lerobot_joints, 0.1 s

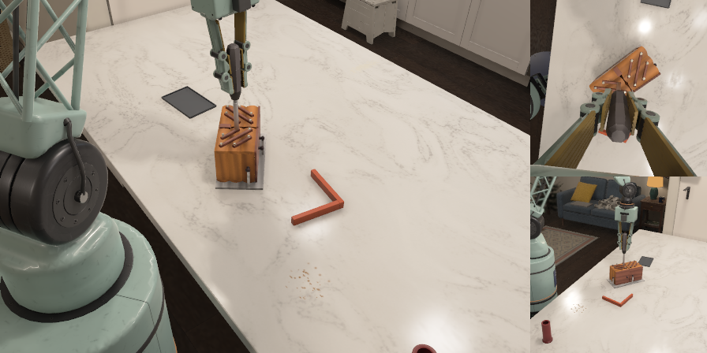R joints 8 21 129 -7 31 119, 569 -94 248, -2 -6 -100, 85 -52 2, 28. Torso joints 111. Base. Camera -384 -426 822, 73 20 -65, 26 -97 0
{"j1.pos": 7.8, "j2.pos": 21.2, "j3.pos": 128.6, "j4.pos": -7.2, "j5.pos": 31.4, "j6.pos": 119.5, "grip.pos": 16, "t1.pos": 111.5, "forward.pos": 0.0, "left.pos": 0.0, "turn_left.pos": 0.0}

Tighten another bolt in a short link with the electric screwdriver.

{"j1.pos": 7.8, "j2.pos": 21.5, "j3.pos": 128.6, "j4.pos": -7.3, "j5.pos": 31.3, "j6.pos": 119.6, "grip.pos": 0, "t1.pos": 111.3, "forward.pos": -0.1, "left.pos": -0.1, "turn_left.pos": 0.0}
